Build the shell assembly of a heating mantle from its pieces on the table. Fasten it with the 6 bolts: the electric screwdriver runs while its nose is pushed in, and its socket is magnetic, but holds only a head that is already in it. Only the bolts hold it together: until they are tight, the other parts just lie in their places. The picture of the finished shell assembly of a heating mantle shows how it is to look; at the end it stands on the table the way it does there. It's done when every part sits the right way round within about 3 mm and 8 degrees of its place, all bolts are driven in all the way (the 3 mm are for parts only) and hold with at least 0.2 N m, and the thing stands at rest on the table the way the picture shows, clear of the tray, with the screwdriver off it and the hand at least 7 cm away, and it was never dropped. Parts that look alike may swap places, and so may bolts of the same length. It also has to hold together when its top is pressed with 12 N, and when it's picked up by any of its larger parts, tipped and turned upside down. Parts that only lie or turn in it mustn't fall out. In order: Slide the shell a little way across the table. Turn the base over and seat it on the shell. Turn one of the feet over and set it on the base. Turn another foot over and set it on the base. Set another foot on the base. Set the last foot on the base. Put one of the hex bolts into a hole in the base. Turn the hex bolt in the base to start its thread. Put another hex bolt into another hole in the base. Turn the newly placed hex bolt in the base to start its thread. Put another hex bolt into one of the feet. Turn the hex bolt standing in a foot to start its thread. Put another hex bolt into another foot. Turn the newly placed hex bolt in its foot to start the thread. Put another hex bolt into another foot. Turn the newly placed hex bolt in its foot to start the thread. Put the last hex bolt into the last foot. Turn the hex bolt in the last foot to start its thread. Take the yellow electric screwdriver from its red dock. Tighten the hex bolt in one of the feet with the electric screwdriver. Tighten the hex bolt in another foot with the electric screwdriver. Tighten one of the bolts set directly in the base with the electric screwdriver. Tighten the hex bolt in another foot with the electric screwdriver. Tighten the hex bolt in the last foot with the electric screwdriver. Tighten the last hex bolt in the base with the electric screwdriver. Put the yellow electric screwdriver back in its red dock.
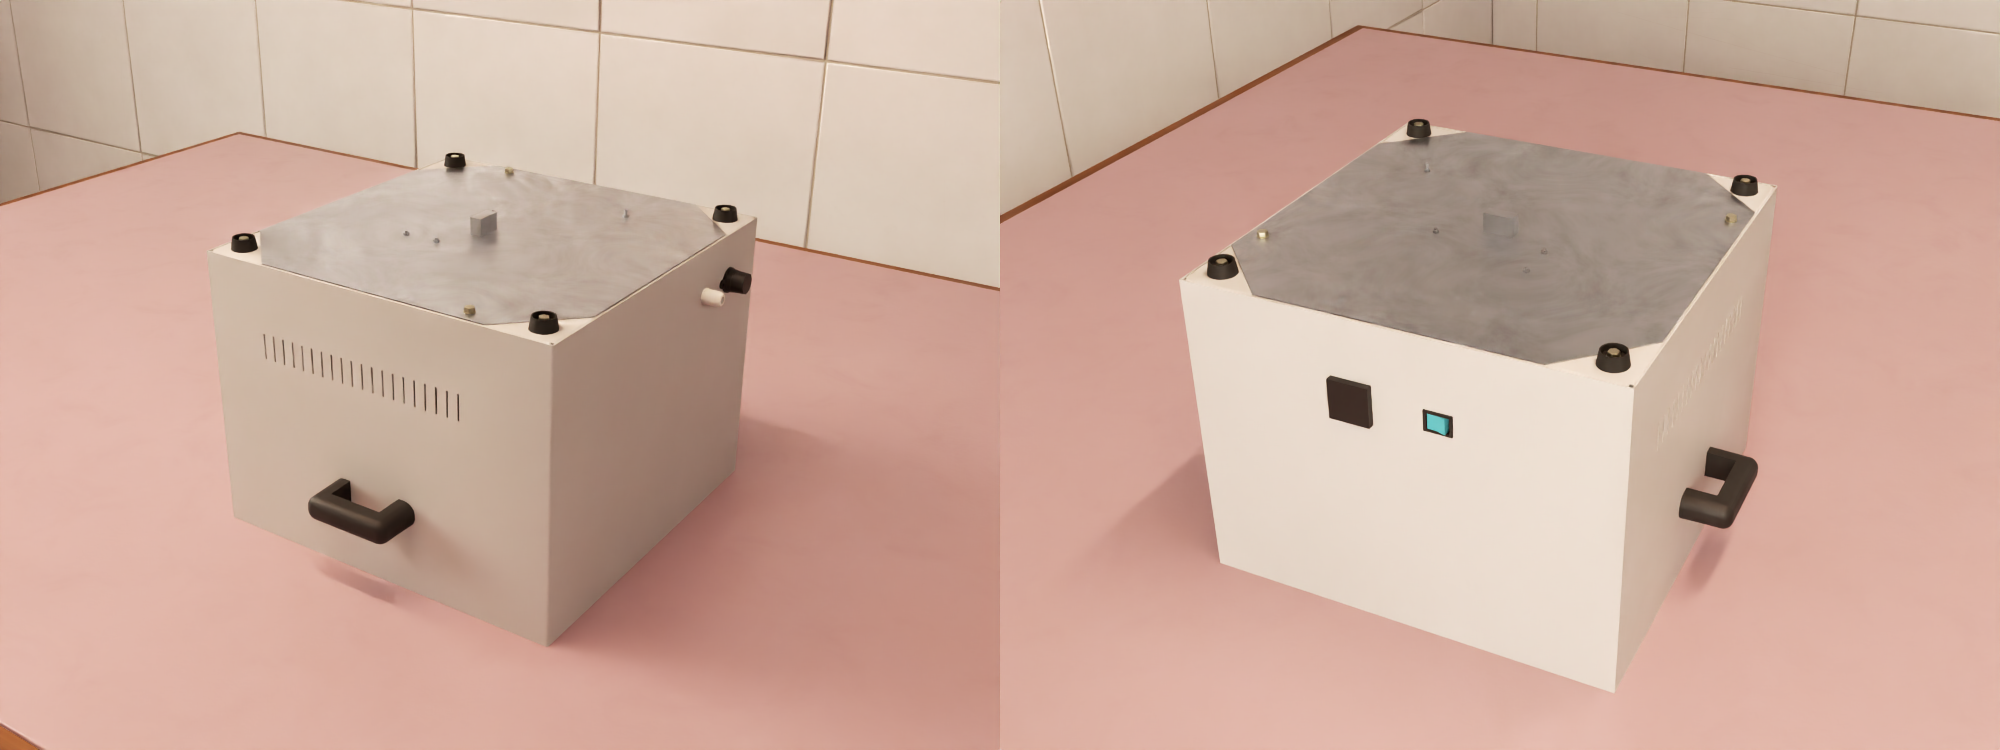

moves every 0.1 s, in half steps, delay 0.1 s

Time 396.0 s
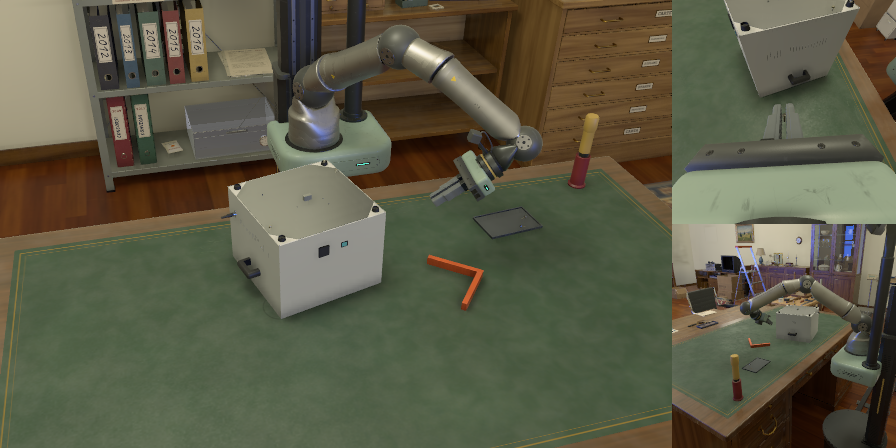C534 R557718600415551488480491598006e541655661

R444448448492486538500e521498519
R450454453493488535500
R461466462493490526500
R477478475496494517500
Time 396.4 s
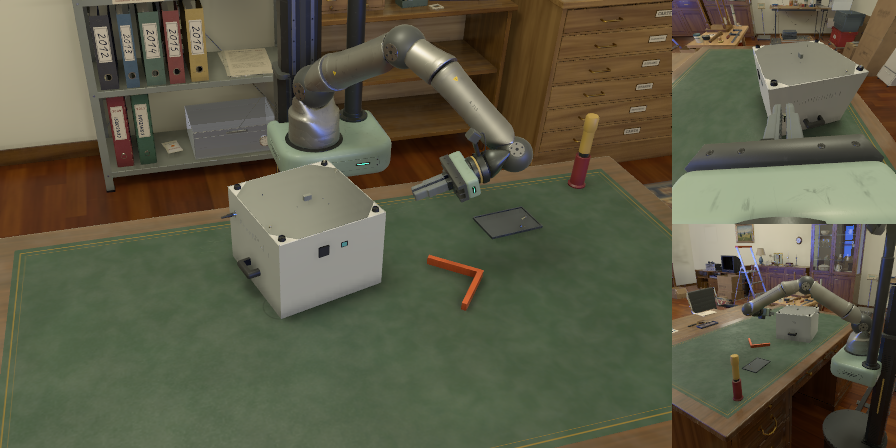C534 R546708591406528479475490596006e544655663

R490488488498496510500
hold
hold
R500500500
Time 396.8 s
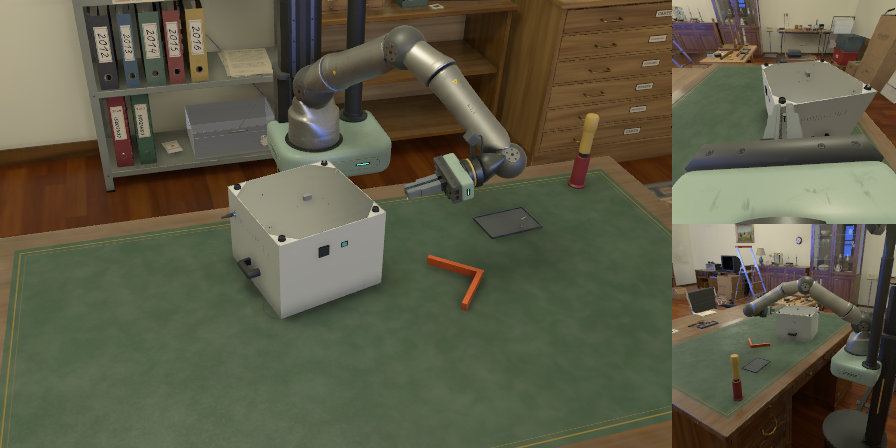C534 R543705587405519475473489596006e544655663

hold
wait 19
R490500498
R478500492
R464498488
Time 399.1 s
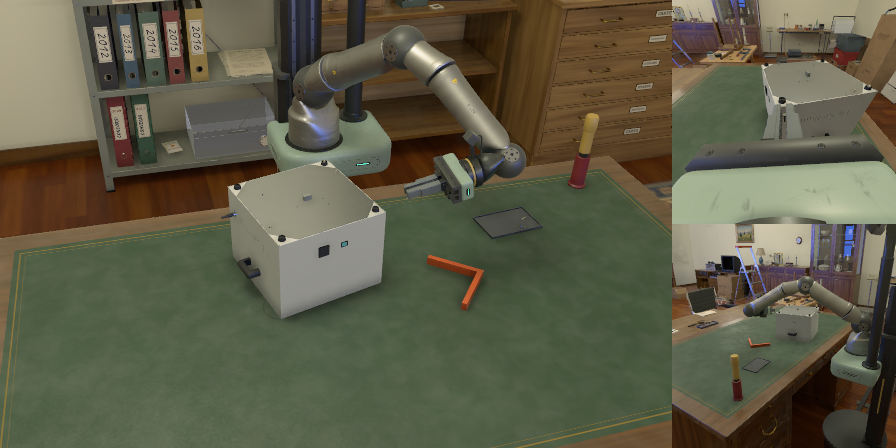C534 R541705587405520475473489596006e542654663

R453498484
R446498482500500503500
R445500481
R459504485
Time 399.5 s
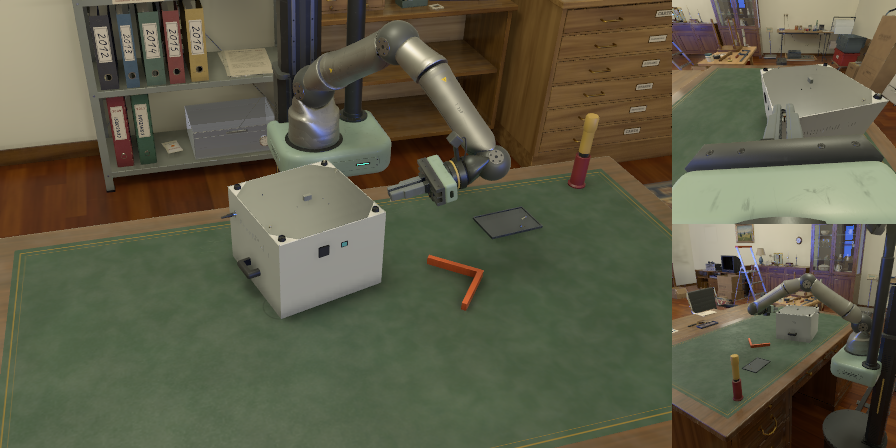C534 R532705584405519476473489596006e539652662

R474510490
R489512496
hold
hold
